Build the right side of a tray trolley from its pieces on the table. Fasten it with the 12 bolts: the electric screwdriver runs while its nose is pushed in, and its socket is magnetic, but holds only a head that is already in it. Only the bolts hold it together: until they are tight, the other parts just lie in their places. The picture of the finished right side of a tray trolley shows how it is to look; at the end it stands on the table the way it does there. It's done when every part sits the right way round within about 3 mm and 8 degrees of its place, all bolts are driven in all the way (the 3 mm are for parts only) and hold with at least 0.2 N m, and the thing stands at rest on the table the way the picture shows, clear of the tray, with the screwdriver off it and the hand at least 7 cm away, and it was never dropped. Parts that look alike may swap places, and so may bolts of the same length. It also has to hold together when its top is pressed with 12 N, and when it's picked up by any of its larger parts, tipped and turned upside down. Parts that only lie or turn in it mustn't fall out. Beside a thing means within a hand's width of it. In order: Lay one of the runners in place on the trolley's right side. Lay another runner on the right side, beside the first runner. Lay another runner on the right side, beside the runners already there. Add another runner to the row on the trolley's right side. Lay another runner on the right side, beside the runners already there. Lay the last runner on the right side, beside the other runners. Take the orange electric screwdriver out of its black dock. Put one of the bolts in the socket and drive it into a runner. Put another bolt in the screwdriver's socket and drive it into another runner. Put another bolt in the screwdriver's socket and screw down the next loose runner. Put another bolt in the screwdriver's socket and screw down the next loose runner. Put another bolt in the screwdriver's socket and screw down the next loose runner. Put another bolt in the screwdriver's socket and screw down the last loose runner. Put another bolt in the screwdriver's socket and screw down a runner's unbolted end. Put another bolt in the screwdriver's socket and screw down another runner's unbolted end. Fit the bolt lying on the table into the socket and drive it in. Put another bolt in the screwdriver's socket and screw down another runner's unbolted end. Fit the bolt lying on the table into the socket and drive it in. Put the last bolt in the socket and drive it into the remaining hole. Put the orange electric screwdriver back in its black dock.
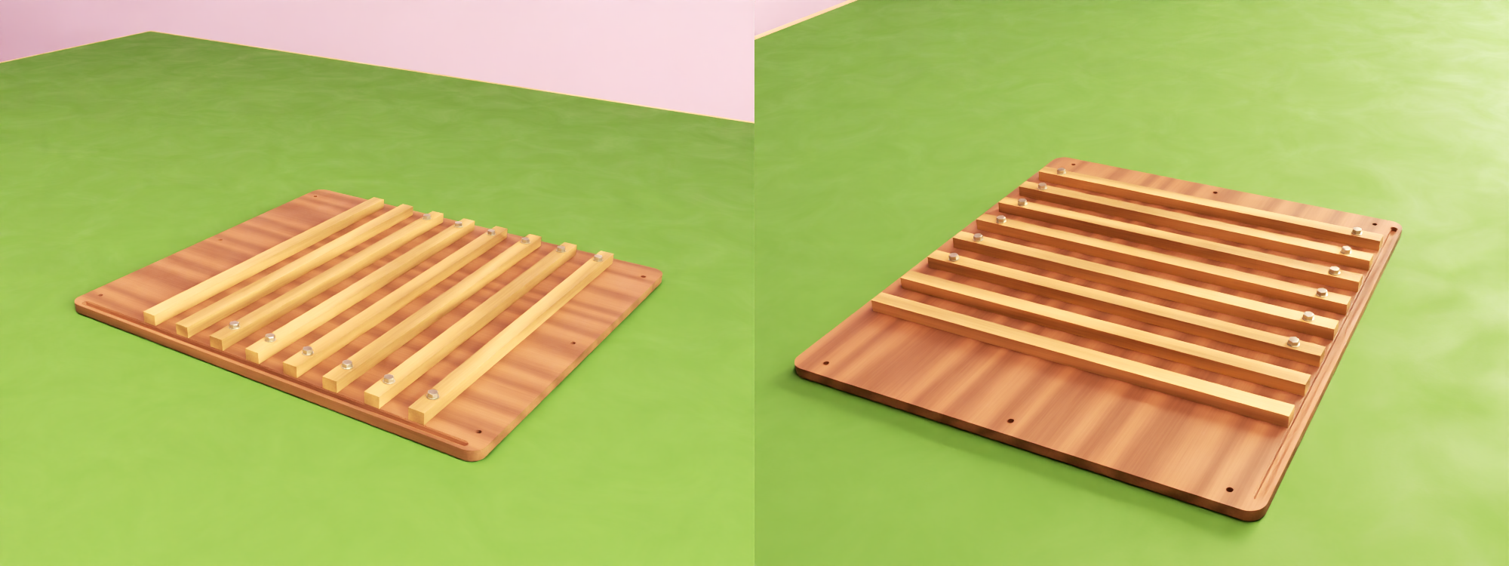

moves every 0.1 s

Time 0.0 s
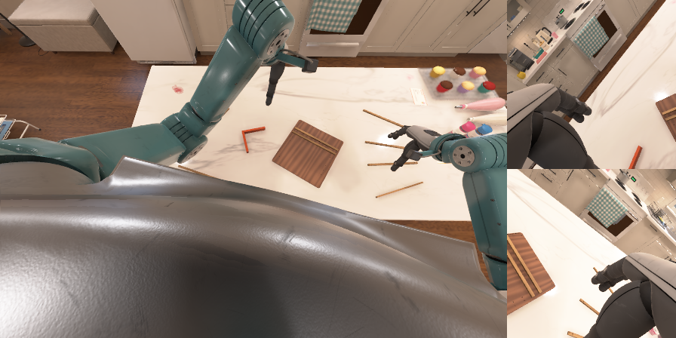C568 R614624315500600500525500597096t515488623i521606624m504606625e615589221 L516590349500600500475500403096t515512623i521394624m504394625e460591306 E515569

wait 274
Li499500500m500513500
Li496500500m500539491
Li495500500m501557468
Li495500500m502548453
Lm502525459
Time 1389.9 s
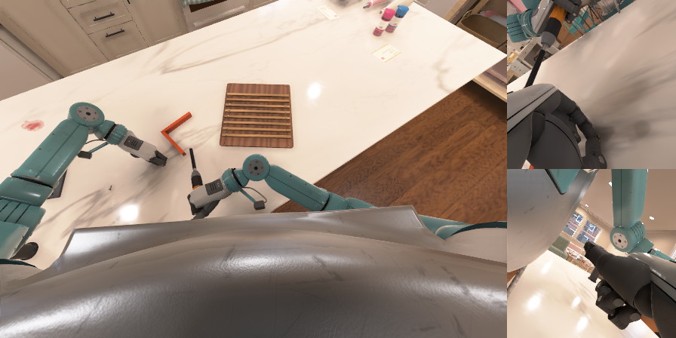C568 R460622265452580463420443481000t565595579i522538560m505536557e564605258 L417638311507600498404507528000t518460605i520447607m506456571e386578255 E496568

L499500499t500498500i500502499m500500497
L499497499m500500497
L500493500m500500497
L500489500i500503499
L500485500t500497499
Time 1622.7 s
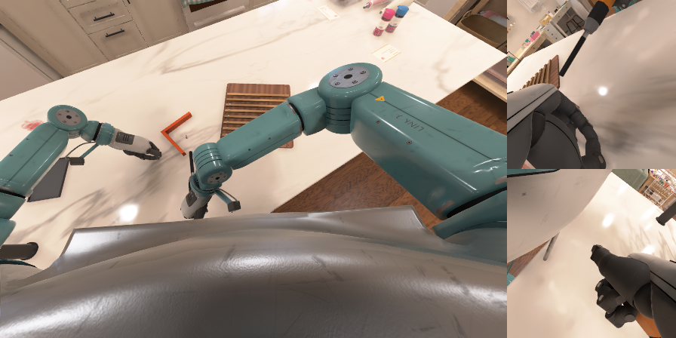C568 R467629267518598495410515459000t555600578i522540559m505536562e543558306 L414634314506600500400506496000t517460606i519450607m507455562e380574248 E496568

L498510498
L500507499
L500505500
L500503500
hold
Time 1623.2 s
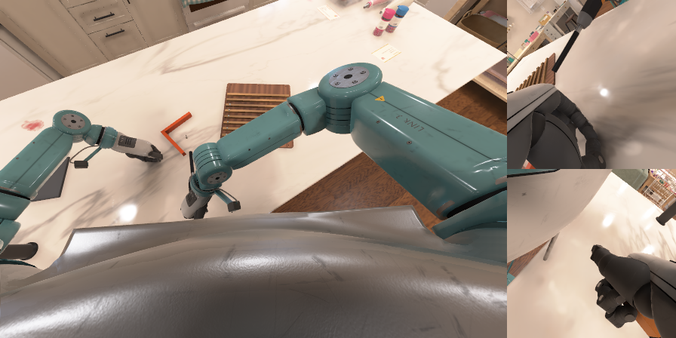C568 R467629267518598495410515459000t555600578i522540559m505536562e543558306 L414637314506600501400506496000t517460606i519450607m507455562e381575248 E496568

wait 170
L500499500
L500498500
L500495500
L500490500
L502486502t501495498i501503498
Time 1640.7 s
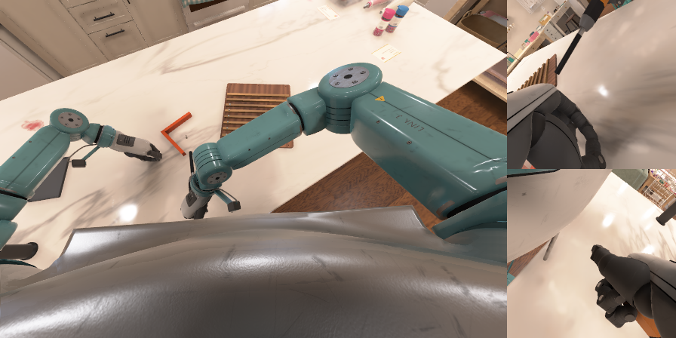C568 R467629267518598495410515459000t555600578i522540559m505536562e543558306 L414634314506600501400506496000t517460606i519450608m507455562e380574248 E496568

L506484506t501494497i501504497
L511485513500499501500t501495497i501503497m500500501
L517488521t501498498i500500499m500501505
L522492526500498501500t500502499i499496500m500501509
L525496529500497502500t500505500i498492501m500499508
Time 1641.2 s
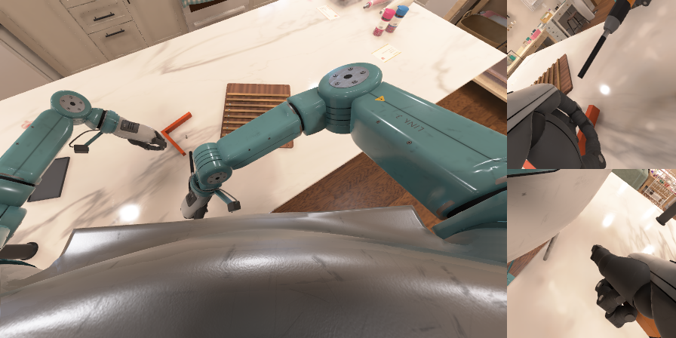C568 R467629267518598495410515459000t555600578i522540559m505536562e543558306 L421628322505600501400505494000t518459606i520449607m507456567e383575255 E496568

L527499531500497503500i499494501m500500506
L527498532500498503500t500505501i499494501m500501504
L525498530500498502500m500501503
L522498526500498502500
L517498520500498501500
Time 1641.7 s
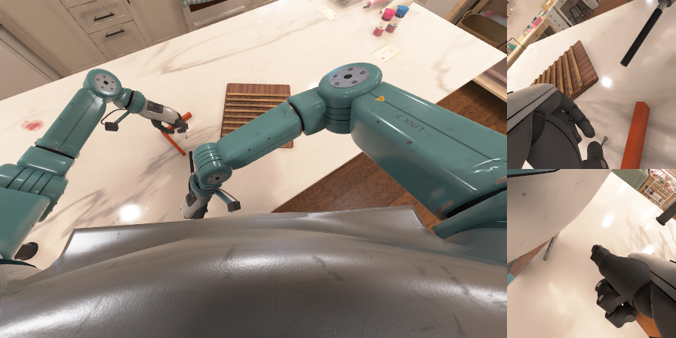C568 R467629267518598495410515459000t555600578i522540559m505536562e543558306 L434627338501600500401501490002t517465607i518441608m507456574e395577270 E496568

L511499514
L506500507501499501500
L503500503
hold
hold
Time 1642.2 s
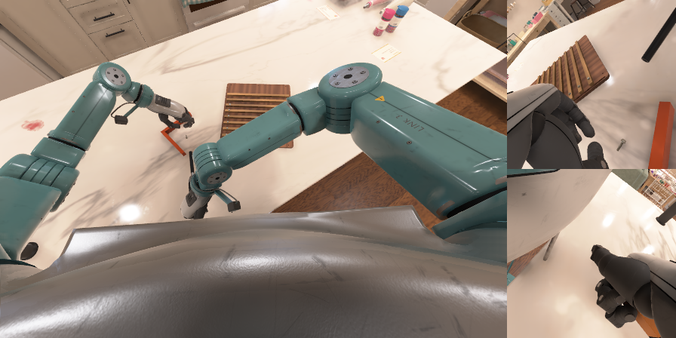C568 R467629267518598495410515459000t555600578i522540559m505536562e543558306 L438627342499600500401499488002t517465607i518440608m507456574e398577274 E496568

hold
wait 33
L500503498500501499500
L500507496500501498500
L500513494500502496500
L500517492500503495500
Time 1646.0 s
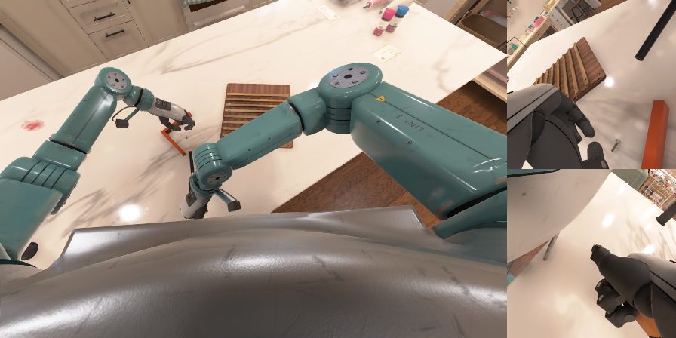C568 R467629267518598495410515459000t555600578i522540559m505536562e543558306 L438630341503600500401503490002t517465607i518440608m507456574e398578273 E496568

L500517493500502496500
L500515496500501498500
L500511498
L500508499
L500506500
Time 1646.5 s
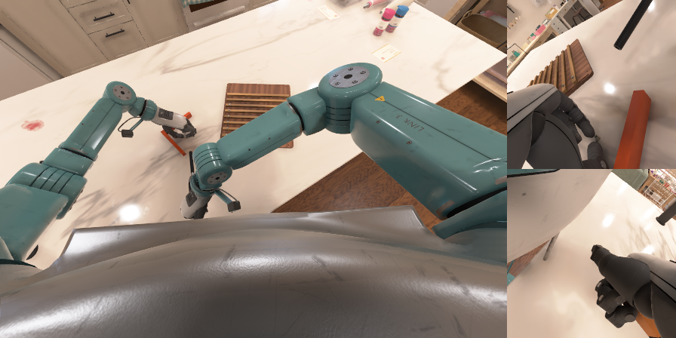C568 R467629267518598495410515459000t555600578i522540559m505536562e543558306 L438637338507600500401507492002t517465607i518440608m507456574e400581271 E496568

L501504500
L501502500
L500502500i500500499
hold
hold
Lt500500501
hold
hold
hold
hold
hold
hold
hold
hold
hold
hold
Lt500501502
hold
hold
hold
hold
hold
hold
Lt499501501
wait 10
Lt500496500i501504500
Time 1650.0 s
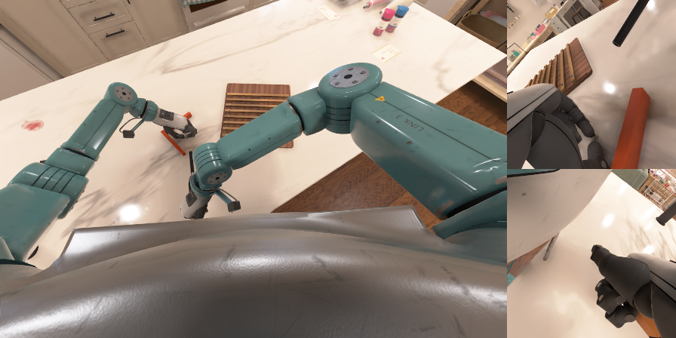C568 R466630267518598495410515458000t555600578i522540559m505536562e542559307 L436639338507600500401507491002t518465607i518440607m507456574e399582270 E496568

hold
Li500504501
Li500504500
Lt500499500i500505500
Lt500499500
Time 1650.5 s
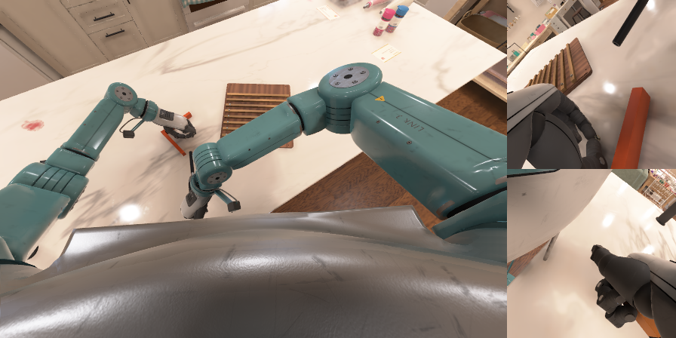C568 R466630267518598495410515458000t555600578i522540559m505536562e542559306 L436639338507600500401507491000t518461606i519446608m507456574e399582270 E496568

Lt500497500
Lt500500499i500501499
Lt501498498i501503498m500500498
Lt501497497i501504497m500500497
Lt501496498i501505498
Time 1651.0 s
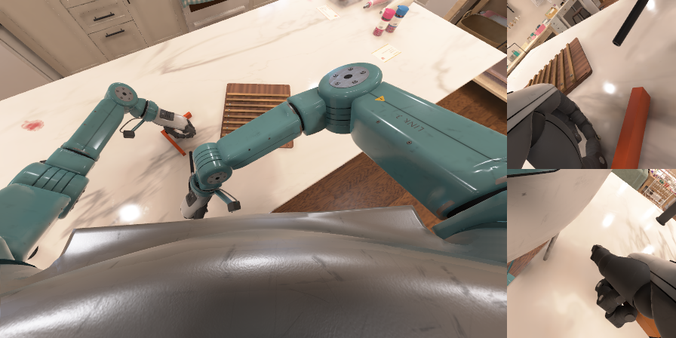C568 R467629267518598495410515459000t555600578i522540559m505536562e543558306 L438638339507600500401507492000t518461605i519448607m507456573e400581271 E496568

Lt500495498m500500497
L500500499m500500497
L500499499m500500497
L499496500m500500497
L500492500i501504497m500500497
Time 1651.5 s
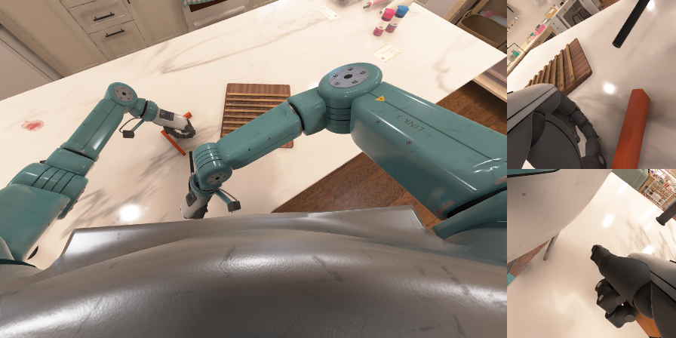C568 R467629267518598495410515459000t555600578i522540559m505536562e543558306 L438637338507600500401507492000t517461605i519448608m507456569e400581271 E496568

L500487500m500500497
L500483500m500500497
L500483501t501496498m500500497
L500487500
L500492500m500499498
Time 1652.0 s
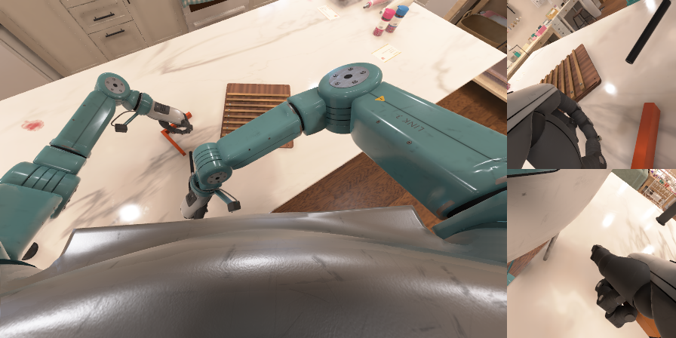C568 R467629267518598495410515459000t555600578i522540559m505536562e543558306 L438629338506600500401506492000t518460606i520448607m507456564e397579271 E496568

hold
hold
hold
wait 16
Lt502496498
hold
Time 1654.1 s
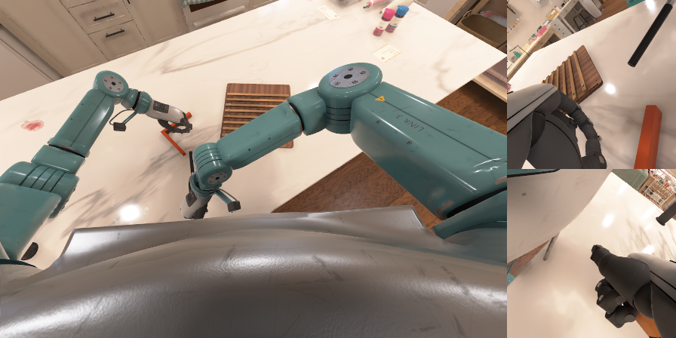C568 R467629267518598495410515459000t555600578i522540559m505536562e543558306 L438629338507600500401507492000t518460606i520448607m507455563e397579271 E496568

hold
hold
hold
hold
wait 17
R500499500501500501500e503504499 L501499500
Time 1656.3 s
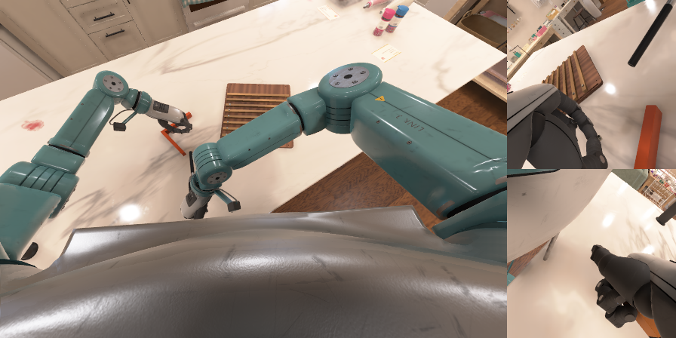C568 R467629267518598495410515459000t555600578i522540559m505536562e543558306 L438629338507600500401507492000t519461606i520448607m507455563e397579271 E496568

R500498501500501503500 L501499501499499500500
R499496502498501506500e513512498 L502498502497498500500
R498494503497500509500 L503497503495497500500
R497492504496500512500e521513498 L504496504493496500500
R496491505494501514500 L504496506491495501500
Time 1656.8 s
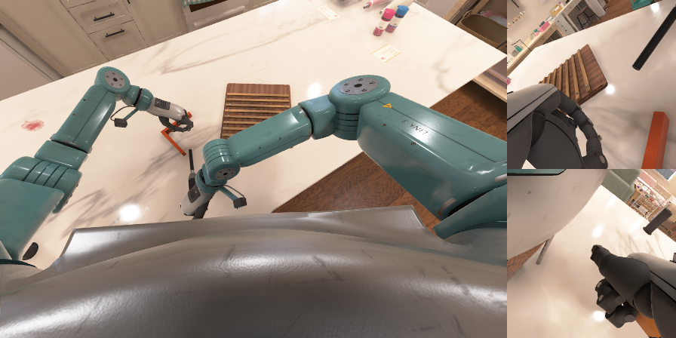C568 R465627268506599491409501459000t555600578i522540559m505536562e551564306 L439627339507600494401506487000t519461606i520448607m507455563e399578274 E496568

R496492506493501515500 L505495507491494501500
R496492506494501516500 L506495507491494500500
R496494506494501517500 L506496506490494500500
R496495506494500517500 L505495506490495500500
R497497507494501517500 L505495506492495499500
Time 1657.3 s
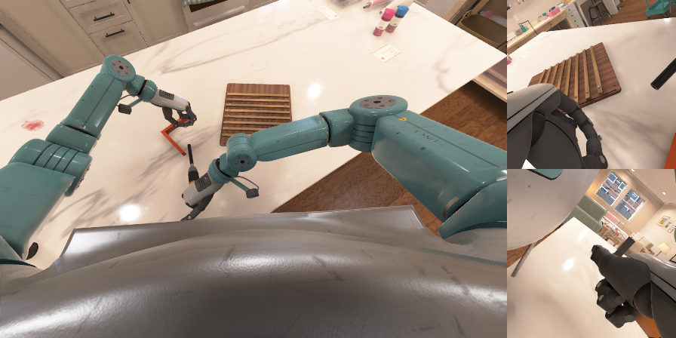C568 R463624271479596479412473462000t555600578i522540559m505536562e563571302 L442625342508597478403502477000t519461606i520448607m507455563e405574282 E496568

R497498507493501516500 L504496505493495499500
R497499506494501515500 L503497503494496500500
R497500506496501514500 L502498503496498500500
R499500505497501511500m500503494 L501499502498499500500
R499500503498500507500
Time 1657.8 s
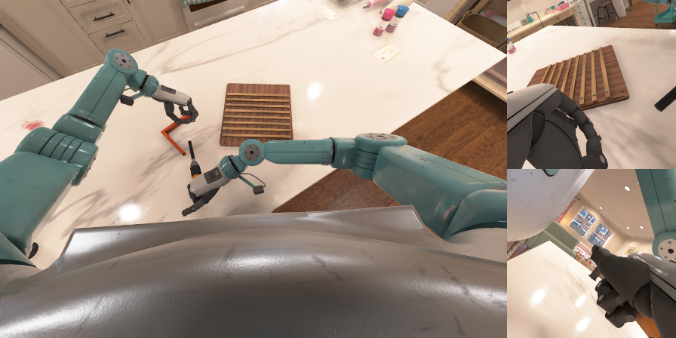C568 R460622274453582469423444469000t555600578i522540558m505536562e570585291 L444623344510594468404500470000t519461606i520448607m507455563e408572286 E496568

hold
R499500500500500501500
hold
hold
hold
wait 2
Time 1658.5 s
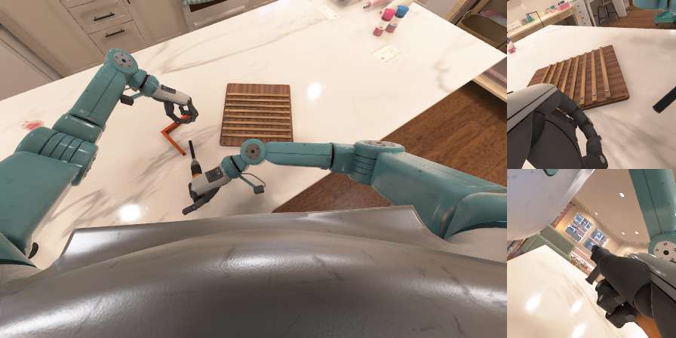C568 R460622274450580468425441470000t555600578i522540558m505536561e570587289 L444623344510594468404500470000t519461606i520448607m507455563e408572286 E496568

hold
hold
hold
hold
R500499500501500500500
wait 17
R500500501
R498499504500501503500
R495498508499502506500
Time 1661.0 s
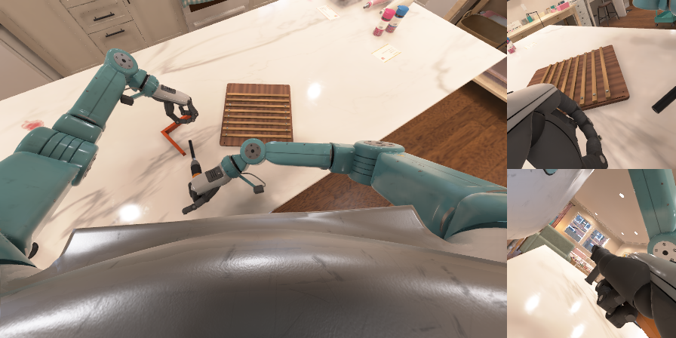C568 R459622275449580468426440470000t555600578i522540558m505536561e569588288 L444623344510594468404500470000t519461606i520448607m507455563e408572286 E496568

R491498515498504510500
R487498521497506514500m500503494
R486499523496506515500
R487500521497505514500
R490500518499504509500
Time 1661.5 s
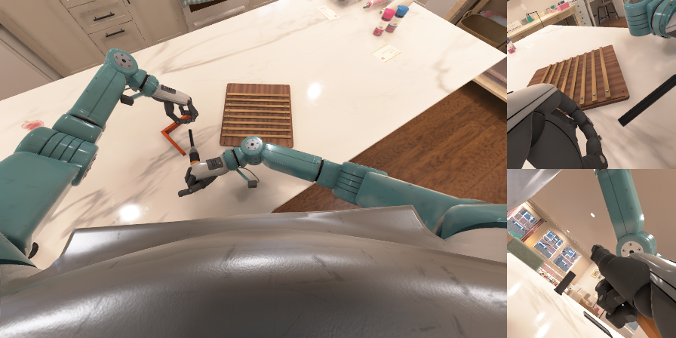C568 R452621285429563468440422481000t555600578i522540558m505536561e562596278 L444623344510594468404500470000t519461606i520448607m507455563e408572286 E496568

R493501514500503505500
R496501510500501502500
R498501505
R499500503
Re501498504
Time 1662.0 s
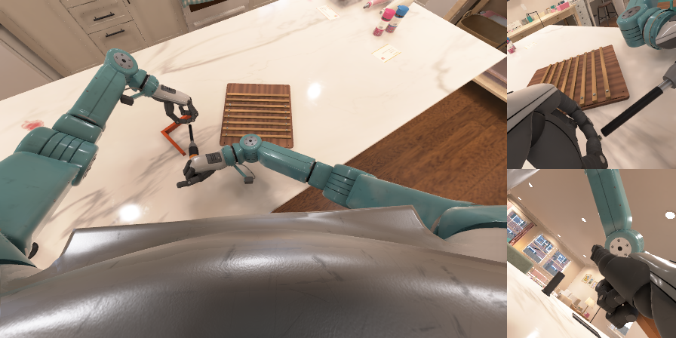C568 R450621290425559469443419483000t555600578i522540558m505536561e557596277 L444623344510594468404500470000t519461606i520448607m507455563e408572286 E496568

hold
hold
hold
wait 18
L501500500
L502501500
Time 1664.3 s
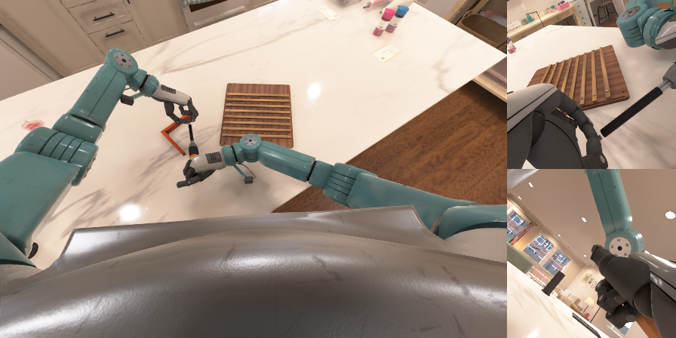C568 R450621290425559469443420483000t555600578i522540558m505536561e558596278 L444623344510594468404500470000t519461606i520448607m507455563e408572286 E496568

L503502500
L503503500499500501500
L502502500
L501500500
L501499499
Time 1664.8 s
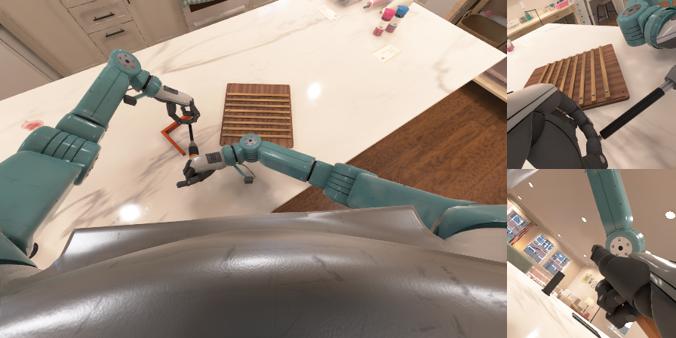C568 R450621290425559469443420483000t555600578i522540558m505536561e558596278 L445624344509594467404499470000t519461606i520448607m507455563e409572286 E496568

hold
L500499499
hold
L499499499
L499498499501499499500
